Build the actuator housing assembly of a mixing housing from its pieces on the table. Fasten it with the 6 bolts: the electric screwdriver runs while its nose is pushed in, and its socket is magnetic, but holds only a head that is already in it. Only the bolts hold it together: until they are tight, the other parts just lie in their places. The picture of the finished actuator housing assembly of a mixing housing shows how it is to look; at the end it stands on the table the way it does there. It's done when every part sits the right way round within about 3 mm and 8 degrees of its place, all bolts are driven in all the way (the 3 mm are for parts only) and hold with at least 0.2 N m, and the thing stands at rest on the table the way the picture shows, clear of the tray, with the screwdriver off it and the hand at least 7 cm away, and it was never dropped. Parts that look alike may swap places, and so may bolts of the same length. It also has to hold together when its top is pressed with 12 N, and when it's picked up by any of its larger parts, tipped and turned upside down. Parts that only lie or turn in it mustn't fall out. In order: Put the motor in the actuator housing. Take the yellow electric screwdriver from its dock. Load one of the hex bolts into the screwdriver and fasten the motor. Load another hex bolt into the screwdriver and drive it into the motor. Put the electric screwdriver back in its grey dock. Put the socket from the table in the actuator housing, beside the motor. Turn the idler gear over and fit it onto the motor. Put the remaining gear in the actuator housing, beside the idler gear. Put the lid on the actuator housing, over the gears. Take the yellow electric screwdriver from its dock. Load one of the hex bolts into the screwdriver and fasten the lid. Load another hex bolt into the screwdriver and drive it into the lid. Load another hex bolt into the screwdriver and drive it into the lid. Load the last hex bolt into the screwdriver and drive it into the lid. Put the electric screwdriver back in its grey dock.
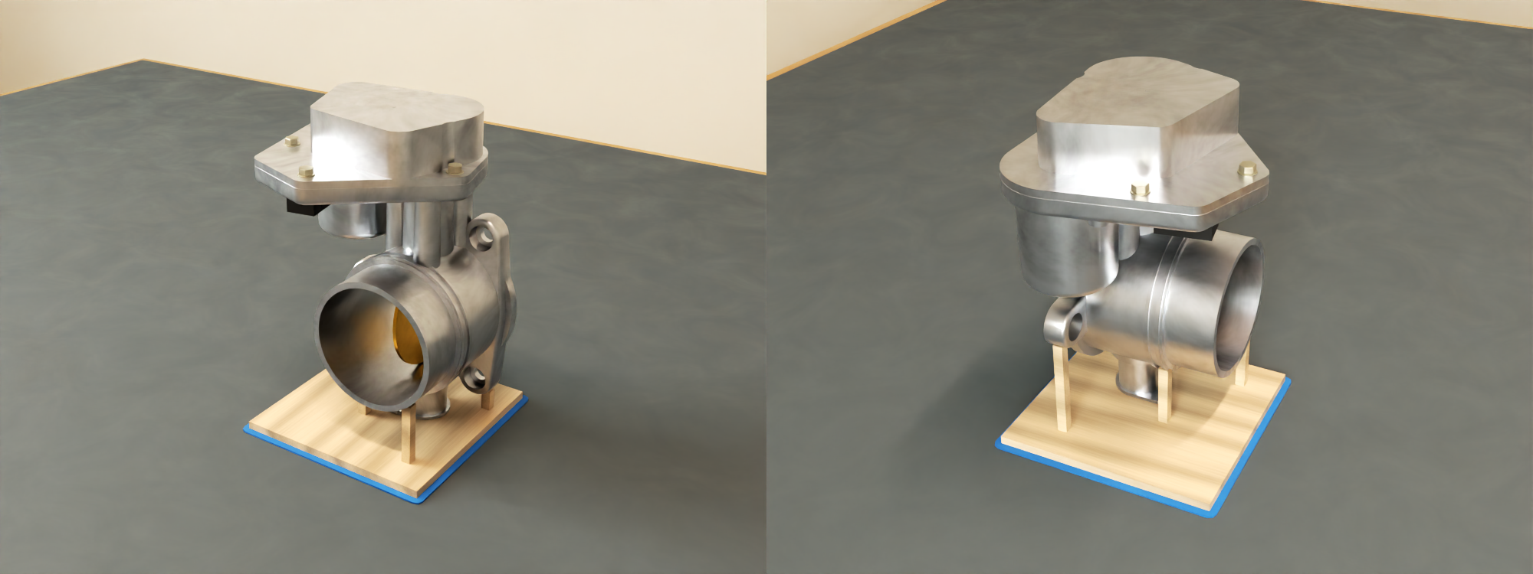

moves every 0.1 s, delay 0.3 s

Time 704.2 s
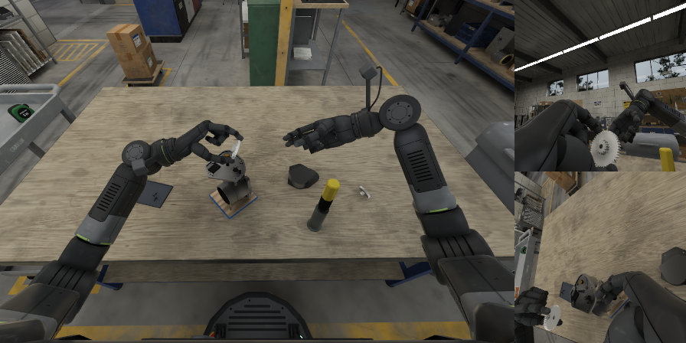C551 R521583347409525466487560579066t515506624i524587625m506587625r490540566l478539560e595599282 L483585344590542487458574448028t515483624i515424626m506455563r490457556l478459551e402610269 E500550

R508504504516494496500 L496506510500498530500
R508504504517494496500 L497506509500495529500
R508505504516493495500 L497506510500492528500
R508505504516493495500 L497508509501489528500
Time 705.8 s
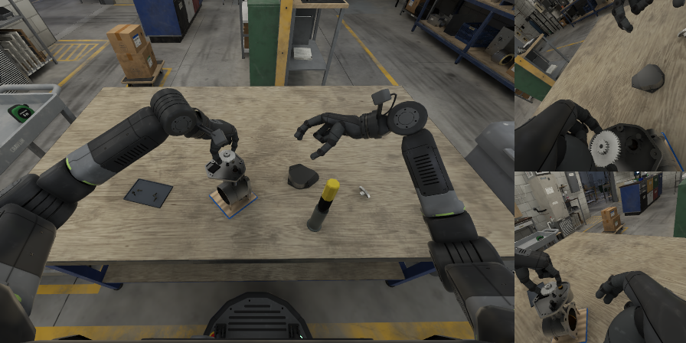C551 R532592353428564474466500594066t515506624i524587625m506587625r490540566l478539560e597600279 L475606357501600499440499420028t515483624i515424626m506455563r490457556l478459551e396577297 E500550

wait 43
L499500499501500499500
L497502498501501498500
L497502498501501498500
hold
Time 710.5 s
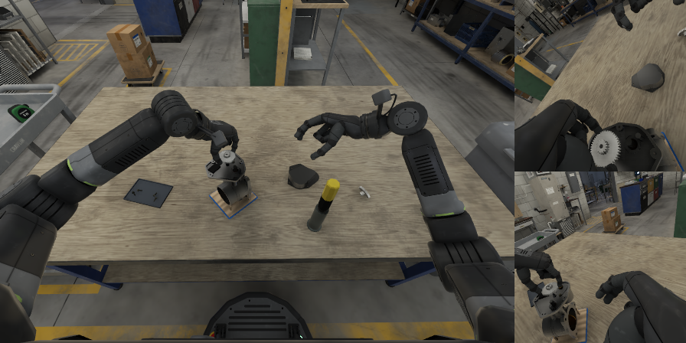C551 R532592353428564474466500594066t515506624i524587625m506587625r490540566l478539560e597600279 L475606357501600499440500420028t515483624i515424626m506455563r490457556l478459551e396578297 E500550

hold
hold
hold
hold
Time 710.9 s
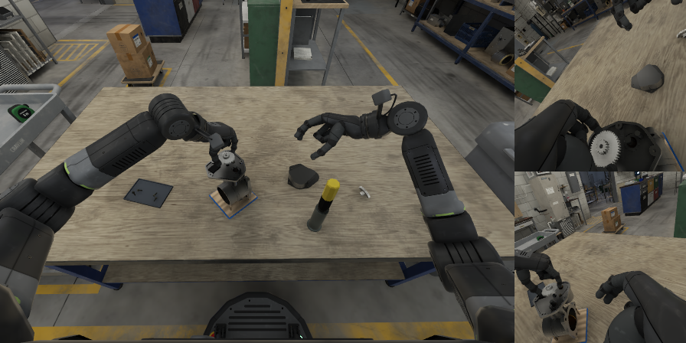C551 R532592354428564474466500594066t515506624i524587625m506587625r490540566l478539560e598600279 L474607357503600500439501421028t515483624i515424626m506455563r490457556l478459551e395578295 E500550

L500500499
L499501499
L499503499
L499504499
L500505499
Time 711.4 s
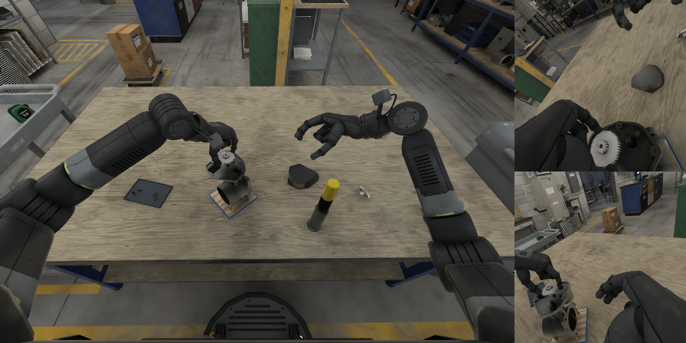C551 R532592354428564474466500594066t515506624i524587625m506587625r490540566l478539560e597600279 L474607357503600500439501421028t515483624i515424626m506455563r490457556l478459551e395578295 E500550

L500505499
L500506499
R500499499 L500507499
L500506499
